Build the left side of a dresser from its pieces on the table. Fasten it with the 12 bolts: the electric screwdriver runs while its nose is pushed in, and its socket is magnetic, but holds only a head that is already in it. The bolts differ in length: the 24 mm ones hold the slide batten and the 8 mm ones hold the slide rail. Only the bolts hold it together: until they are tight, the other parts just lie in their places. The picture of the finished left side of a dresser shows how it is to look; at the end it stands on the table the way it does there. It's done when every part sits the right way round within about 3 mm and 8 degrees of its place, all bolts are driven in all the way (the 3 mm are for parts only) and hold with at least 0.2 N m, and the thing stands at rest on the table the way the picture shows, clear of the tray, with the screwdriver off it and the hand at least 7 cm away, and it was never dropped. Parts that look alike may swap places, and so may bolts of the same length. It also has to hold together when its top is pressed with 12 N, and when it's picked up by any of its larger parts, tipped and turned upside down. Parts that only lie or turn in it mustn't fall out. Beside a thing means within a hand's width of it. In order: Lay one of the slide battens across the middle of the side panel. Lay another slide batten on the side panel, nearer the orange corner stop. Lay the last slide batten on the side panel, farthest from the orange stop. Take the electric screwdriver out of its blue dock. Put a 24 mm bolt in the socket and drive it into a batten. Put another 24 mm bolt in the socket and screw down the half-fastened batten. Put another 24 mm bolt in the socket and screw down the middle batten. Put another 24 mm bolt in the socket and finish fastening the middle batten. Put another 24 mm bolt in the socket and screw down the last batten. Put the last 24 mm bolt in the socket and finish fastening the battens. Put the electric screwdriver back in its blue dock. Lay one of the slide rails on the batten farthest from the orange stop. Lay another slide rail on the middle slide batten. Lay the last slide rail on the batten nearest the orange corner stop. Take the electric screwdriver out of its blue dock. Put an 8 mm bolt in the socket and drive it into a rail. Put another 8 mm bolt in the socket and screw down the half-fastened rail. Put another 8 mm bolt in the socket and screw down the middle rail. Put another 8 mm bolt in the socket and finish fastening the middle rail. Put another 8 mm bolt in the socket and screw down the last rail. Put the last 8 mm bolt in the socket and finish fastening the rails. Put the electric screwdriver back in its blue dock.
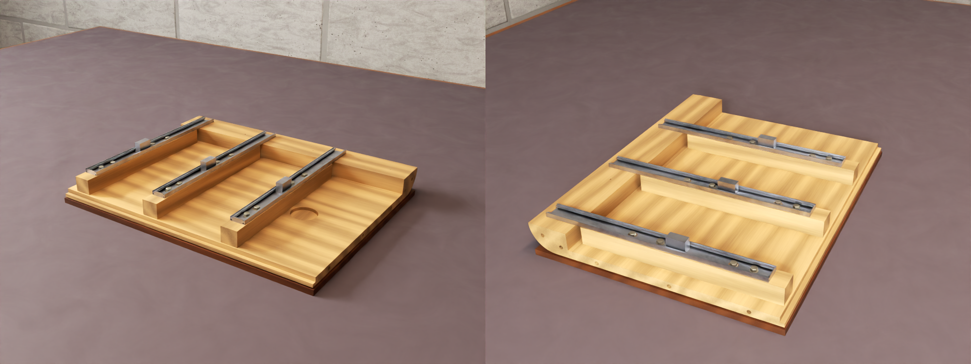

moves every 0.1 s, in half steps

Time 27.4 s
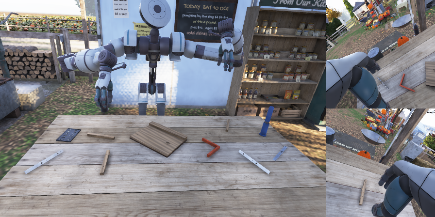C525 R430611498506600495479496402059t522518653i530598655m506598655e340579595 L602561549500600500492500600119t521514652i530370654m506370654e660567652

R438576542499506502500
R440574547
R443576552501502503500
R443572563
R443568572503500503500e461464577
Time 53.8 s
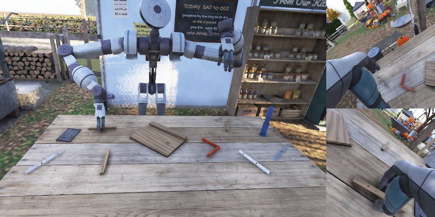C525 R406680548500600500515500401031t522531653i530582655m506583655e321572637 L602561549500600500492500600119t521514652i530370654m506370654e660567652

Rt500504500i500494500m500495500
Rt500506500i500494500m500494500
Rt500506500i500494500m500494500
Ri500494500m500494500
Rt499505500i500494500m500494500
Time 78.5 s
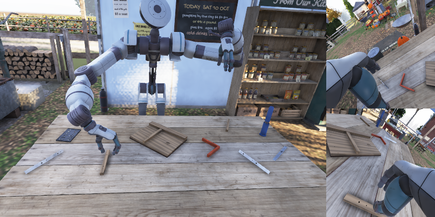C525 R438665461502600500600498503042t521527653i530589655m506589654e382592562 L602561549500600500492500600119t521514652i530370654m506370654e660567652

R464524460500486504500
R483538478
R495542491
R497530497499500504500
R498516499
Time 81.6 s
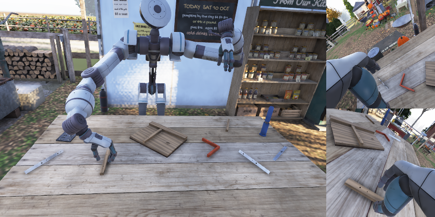C525 R435673457500600500600500507042t521527653i530589655m506589654e395593557 L602561549500600500492500600119t521514652i530370654m506370654e660567652

R499506508
R499514519
R497524523
R495528517
R498528510
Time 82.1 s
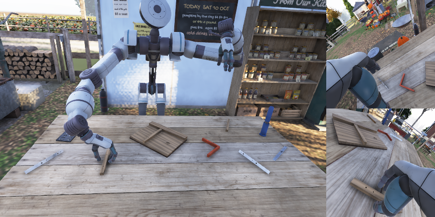C525 R434678461500600500600500507042t521527653i530589655m506589654e391596559 L602561549500600500492500600119t521514652i530370654m506370654e660567652

R499522504e500504500
R502512501
R500504500
hold
hold
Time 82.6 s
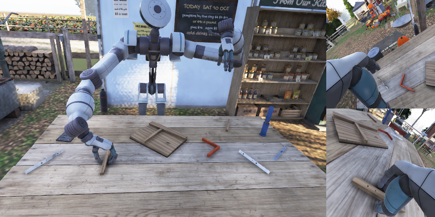C525 R434680461500600500600500507042t521527653i530589655m506589654e391597559 L602561549500600500492500600119t521514652i530370654m506370654e660567652

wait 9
Rt500504500i500497500m500498500
Rt500507500i500494500m500495500
hold
Rt500505500i500494500m500495500
Rt500504500i500494500m500495500
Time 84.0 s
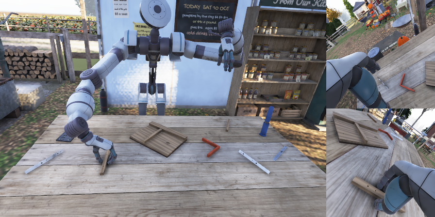C525 R434680461500600500600500507029t521534653i530583655m506584654e391597559 L602561549500600500492500600119t521514652i530370654m506370654e660567652

Rt500504500i500494500m500495500
Rt500504500i500494500m500495500
Rt500504500i500494500m500495500
Rt500505500i500494500m500495500
Rt500505500i500496500m500495500
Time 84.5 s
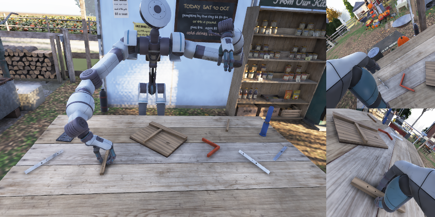C525 R434680461500600500600500507017t521539654i530575655m506576655e391597559 L602561549500600500492500600119t521514652i530370654m506370654e660567652

Rt500500499i500499499m500495500
Rt500505498i500495498m500499499
Rt501510497i500492497m500498498
Rt502516496i500489497m500498498
Rt502516496m500496499
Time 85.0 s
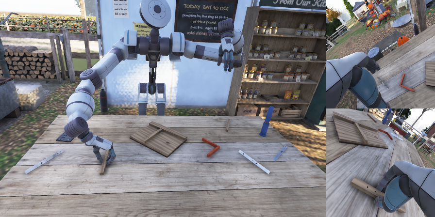C525 R434680461500600500600500507014t521539653i530573655m506575654e391597559 L602561549500600500492500600119t521514652i530370654m506370654e660567652

hold
hold
Rm501496498
hold
R500494500
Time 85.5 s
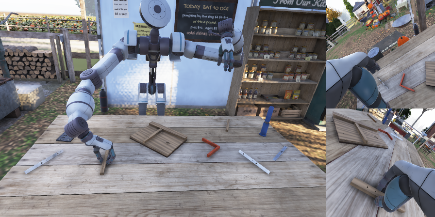C525 R434680461500600500600500507014t521540653i531573655m506575654e391597559 L602561549500600500492500600119t521514652i530370654m506370654e660567652

R502480501m500496498
R504462501
R507444505
R519440512500504500500
R547452527500512500500
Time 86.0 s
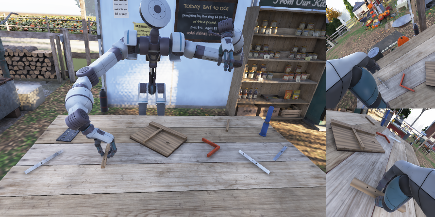C525 R437669462500600500600500505014t521540653i531573655m506575654e385594561 L602561549500600500492500600119t521514652i530370654m506370654e660567652

R569472543501518498500e445498530
R583486550501520498500
R589490553501522498500
R594494555501522498500
R593494552501522498500e479500515
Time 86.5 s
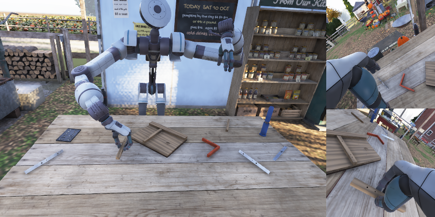C525 R459665476499600500599501487014t521540653i531573655m506575654e374594568 L602561549500600500492500600119t521514652i530370654m506370654e660567652

R591494551499522497500
R588494550499522497500
R588496554501522498500
R591494553501522498500e504498495
R591498551501520498500
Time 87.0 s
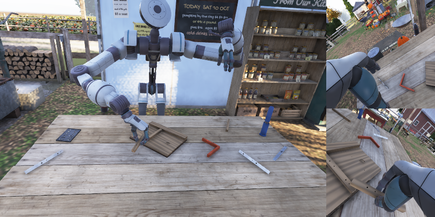C525 R482664489499600501594501467014t521540653i531573655m506575654e373594569 L602561549500600500492500600119t521514652i530370654m506370654e660567652

R590498551498520499500
R588498554500522500500
R587494556498522499500
R587494556501522498500
R584496553501522498500e538520485
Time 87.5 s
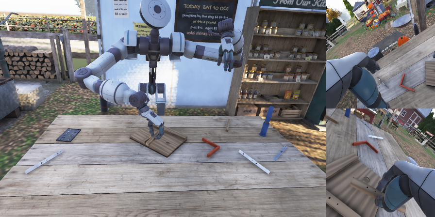C525 R504663503500600501586500450014t521540653i531573655m506575654e379597566 L602561549500600500492500600119t521514652i530370654m506370654e660567651

R583496546500520500500
R571504537498516499500
R549520524500510500500
R525534512500506500500
R509534504
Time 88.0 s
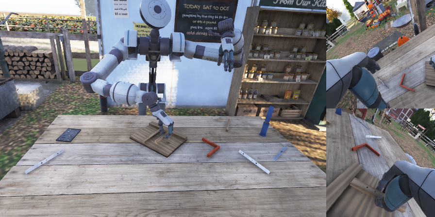C525 R517668511500600501580501440014t521540653i531573655m506575654e388604564 L602561549500600500492500600119t521514652i530370654m506370654e660568651

R504524501
hold
hold
Rt503515496
hold
hold
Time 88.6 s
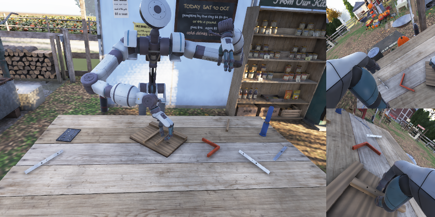C525 R518669511500600501580500441014t522540653i531573655m506575654e389605565 L602561549500600500492500600119t521514652i530370654m506370654e660567651

Rt502515496
Ri499489496
hold
hold
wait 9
R500502500
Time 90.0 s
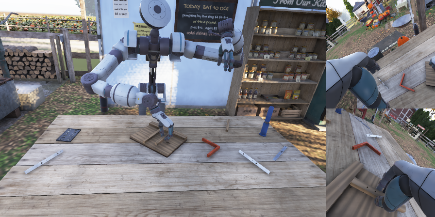C525 R518669511500600501580500441014t521540653i530573655m506575654e389605565 L602561549500600500492500600119t521514652i530370654m506370654e660567651

R498514499500502500500
R499526497501504498500
R499530497501504498500
R501522498e502506505
R500512500498502499500
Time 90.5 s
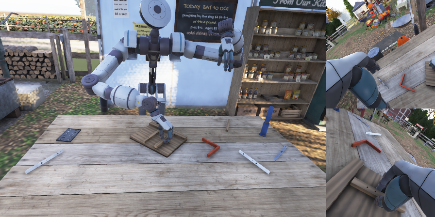C525 R517675510501600501579500439014t521540653i530573655m506575654e389608566 L602561549500600500492500600119t521514652i530370654m506370654e660567651

hold
R499502502
hold
hold
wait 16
R500502500
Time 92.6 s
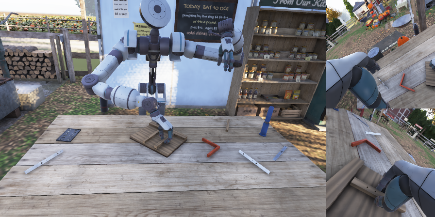C525 R517675510501600500579499438014t521540653i530573655m506575654e389608566 L602561549500600500492500600119t521514652i530370654m506370654e660567652

hold
R502504501
hold
R502504501
R500504500
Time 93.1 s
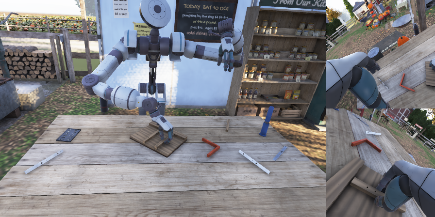C525 R518676510501600500579499438014t521540653i530573655m506575654e390609566 L602561549500600500492500600119t521514652i530370654m506370654e660567652

hold
R498504499i499490497
hold
hold
Rt503515496
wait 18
Rt502511497i500493498m500498499
Rt501503499i500498499m500499499
Rt500499500i500501500m500501500
hold
Rt500499500i500501500m500501500
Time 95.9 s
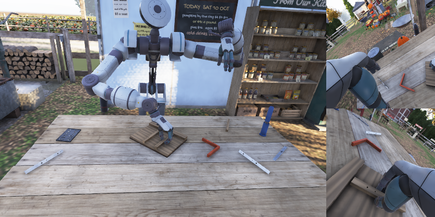C525 R518677510501600500579499438017t521538653i530575655m506576654e390609567 L602561549500600500492500600119t521514652i530370654m506370654e660567652

Ri500501500m500501500
Rt500497500i500503500m500504500
Rt500493499i500509499m500507500
Rt500491499m500507500
Rt500493500
Rt500499500
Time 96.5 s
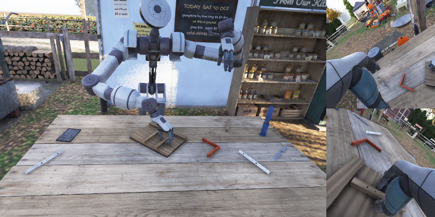C525 R518677510501600500579499438034t521530653i530584654m506584654e390609567 L602561549500600500492500600119t521514652i530370654m506370654e660567652

hold
R500496500
R500486500
R497472497
R489460489
R479456483
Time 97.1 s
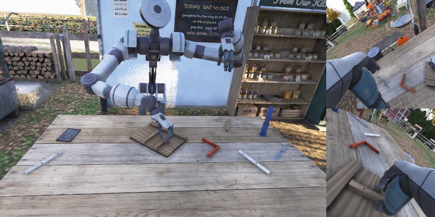C525 R516670509501600500579499438033t521531653i530584654m506584654e388607566 L602561549500600500492500600119t521514652i530370654m506370654e660567652

R470458479
R469462481502498501500e477468493
R476472484
R489482489
R497492497
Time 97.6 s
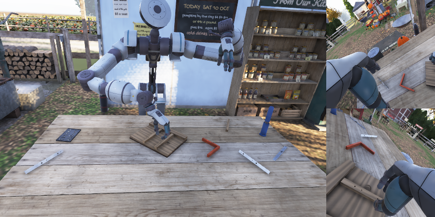C525 R511663505501600501579500439033t521531653i530584654m506584654e384601565 L602561549500600500492500600119t521514652i530370654m506370654e660567651

hold
hold
hold
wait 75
R493498501500502500500 L503504499502502501500t500497501i500503501m500503500
R479492504500506500500 L506510496504508500500t500494501i500506501m500507500
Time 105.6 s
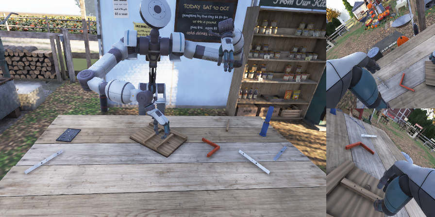C525 R510663505501600501579500438032t521531653i530584654m506584654e383600565 L602561549500600501493499600119t521512652i530372654m506371654e660567652

R460486508500512500500 L513520494508514497500t500491501i500509501m500510500
R441480509500516500500 L516528493511520494500t500490500i500510500m500511500
R425474509500520500500e439482534 L520538493516524493500t500489500i500510500m500511500
R411466508500524500500 L525544491518528492500t500489500i500510500m500511500
R406462508500528500500 L528548490520532493500t500489500i500511500m500511500
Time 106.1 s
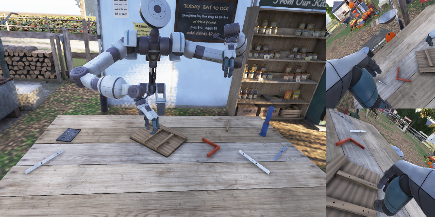C525 R492656507501600500567499426032t521531653i530584654m506584654e370597572 L608570547506599513513487598087t522496653i530388655m506388654e659569650

R406464510502528501500 L529552492520534493500t500489500i500511500m500511500
R406464510502528501500e433470544 L528552494519536495500t500489500i500511500m500511500
R402462513501528503500 L530552495517536494500t500498500i500500499m500501500
R399462516501530503500 L533552494517536496500t500494500i500503500m500502500
R399460516499530502500 L535552494516536498500t500489499i500506499m500503499
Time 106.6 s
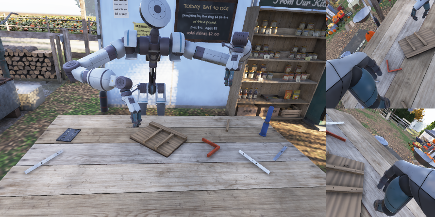C525 R467646510501600500545500411032t521531653i530584654m506584654e353591585 L616583546516596525542471586067t522485653i530398654m506397654e658574647

R399458516500528500500e439460555 L535554494515536500500t500485499i500510500m500506499
R402456513502528501500 L535554494514536501500t501487498i500509499m500507499
R405456512502528501500 L535556494514538503500t500505501i500498501m500501501
R406458514501528503500 L539556494511538504500
R405460516501528503500 L542556493509538504500
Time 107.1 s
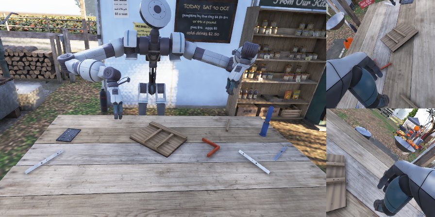C525 R444636513501600500524500403032t521531653i530584654m506584654e338581599 L625596545522593529567464566055t522478653i530403655m506403654e656579644

R405458512501528503500e460454553 L541558495509538506500i500499500
R405460507502528501500 L538560498508538507500
R409460502502528501500 L538560498507538509500
R416466505502524501500 L537562500504538510500
R431472505499520502500 L538560502504538512500
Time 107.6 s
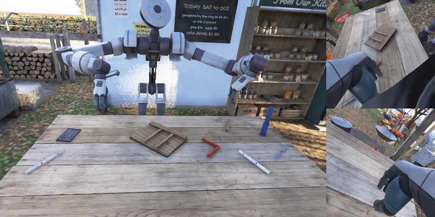C525 R418625515501600500498500400033t521531653i530584654m506584654e328571613 L636613544524594525589469534059t522482654i530402655m506402655e654584642

R448478505499516502500 L539560505502538512500e502496501
R464484505501512503500 L541560505501538513500
R477488504502506501500 L543558504499536514500
R491496501 L542560504495536517500
R498500499 L543558504493534517500e495512496
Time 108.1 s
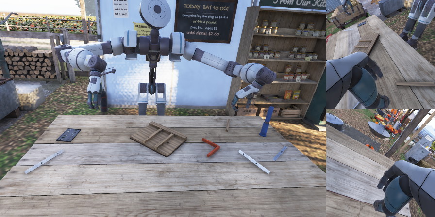C525 R411622516500600500491500400033t521531653i530584654m506584654e325567618 L646629546517597516598482503059t522482654i530402655m506402655e653586641

L545558507493534517500
L544558509491534518500
L544560513489532517500
L543554515488528515500e500506504
L537544515489524513500e505492504
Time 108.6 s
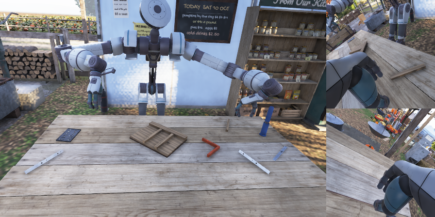C525 R411622516500600501491501400033t521531653i530584654m506584654e326567618 L657644548504600504597497476059t522482654i530402655m506402655e652589641

L528530511492518510500
L521518506495512507500
L512514503497506503500
L506508500
hold
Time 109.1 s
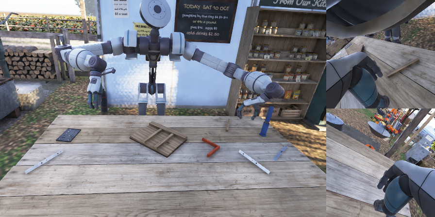C525 R411622516500600500491501400033t521531653i530584654m506584654e326567618 L661648549500600500595500469059t522482654i530402655m506402655e652589641

L500500500500500500500
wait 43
L499500502
L494506509500502500500
L488516519e508492523
L480528533500502500500
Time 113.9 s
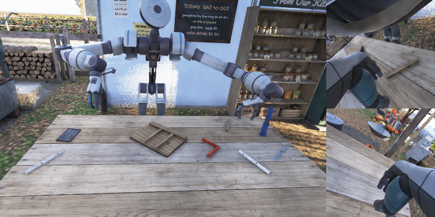C525 R411622516500600501491501400033t521531653i530584654m506584654e326567618 L660648550500600500595500468059t522482654i530402655m506402655e653589643

L474536543500502500500
L466546553
L461552560499504502500
L459554565
L458556567499504502500
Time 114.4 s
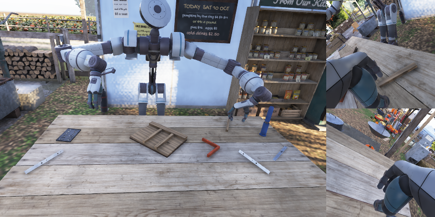C525 R411622516500600500491501400033t521531653i530584654m506584654e326567618 L651661564501600500594499466059t522482654i530402655m506402655e657585657

L459552565
L460548562501504503500
L469542552
L476538544
L484528530500502500500
